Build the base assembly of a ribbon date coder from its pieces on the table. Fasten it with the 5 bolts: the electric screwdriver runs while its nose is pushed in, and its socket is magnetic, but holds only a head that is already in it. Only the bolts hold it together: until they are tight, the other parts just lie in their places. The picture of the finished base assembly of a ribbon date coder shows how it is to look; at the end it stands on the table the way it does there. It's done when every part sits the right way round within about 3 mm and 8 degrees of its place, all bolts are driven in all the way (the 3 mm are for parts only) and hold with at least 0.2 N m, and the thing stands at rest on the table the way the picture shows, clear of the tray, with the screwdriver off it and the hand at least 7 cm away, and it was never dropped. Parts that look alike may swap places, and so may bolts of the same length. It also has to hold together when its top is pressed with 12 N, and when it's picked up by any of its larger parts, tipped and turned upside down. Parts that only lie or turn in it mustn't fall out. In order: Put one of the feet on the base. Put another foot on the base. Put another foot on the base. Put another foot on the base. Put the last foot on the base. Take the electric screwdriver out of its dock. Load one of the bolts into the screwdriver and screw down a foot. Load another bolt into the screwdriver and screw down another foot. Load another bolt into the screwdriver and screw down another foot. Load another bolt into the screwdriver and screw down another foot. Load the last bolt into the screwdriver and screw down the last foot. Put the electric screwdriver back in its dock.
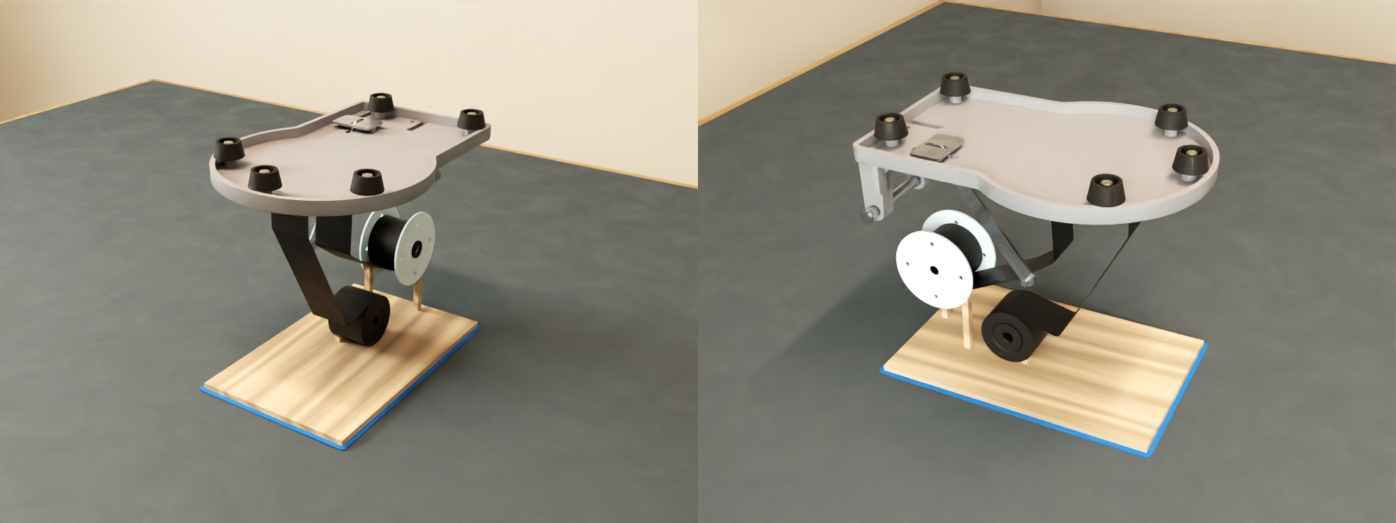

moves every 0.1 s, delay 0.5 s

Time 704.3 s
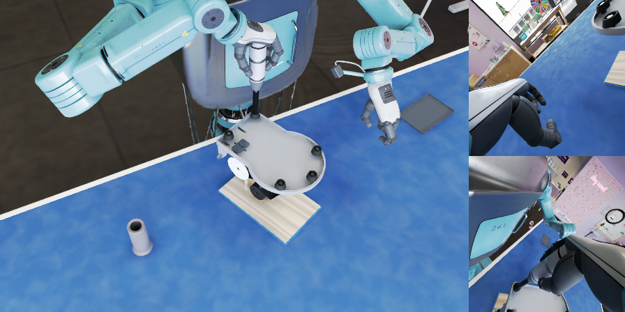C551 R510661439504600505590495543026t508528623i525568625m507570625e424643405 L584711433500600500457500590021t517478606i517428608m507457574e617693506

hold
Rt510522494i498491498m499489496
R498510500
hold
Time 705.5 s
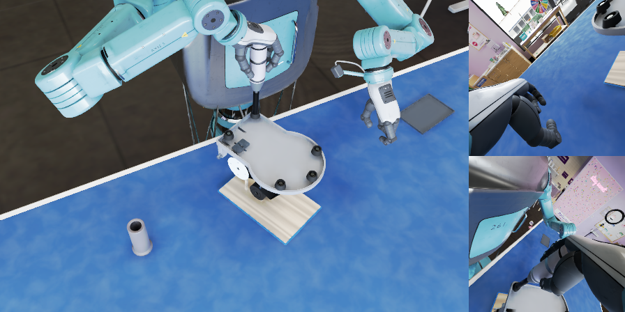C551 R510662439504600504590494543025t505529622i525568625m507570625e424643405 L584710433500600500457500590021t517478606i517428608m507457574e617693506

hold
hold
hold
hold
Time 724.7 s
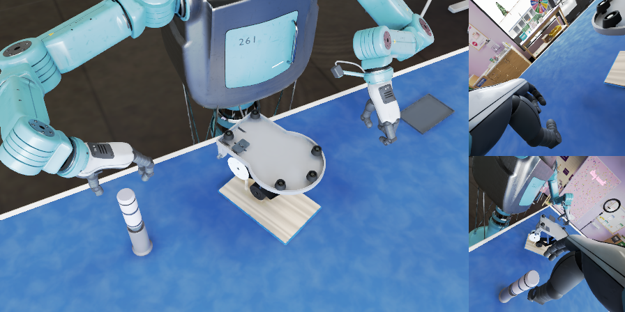C551 R444680378501600507590496543072t515503625i524590626m507591626e399649423 L584711433500600500457500590021t517478606i517428608m507457574e617692506

hold
hold
hold
hold
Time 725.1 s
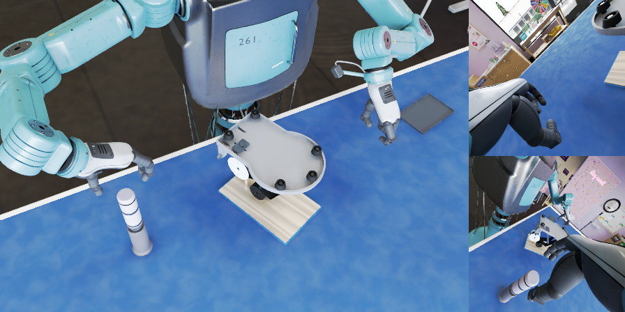C551 R444679378501600507590496543072t515503625i524590626m507591626e399649423 L584711433500600500457500590021t517478606i517428608m507457574e617692506

hold
hold
hold
hold
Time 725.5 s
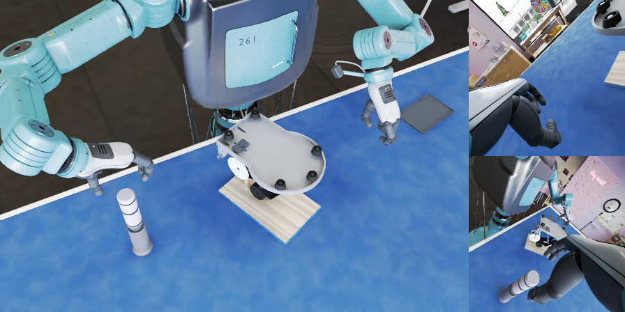C551 R444680378501600507590496543072t515503625i524590626m507591626e399649423 L584711433500600500457500590021t517478606i517428608m507457574e617692506

done
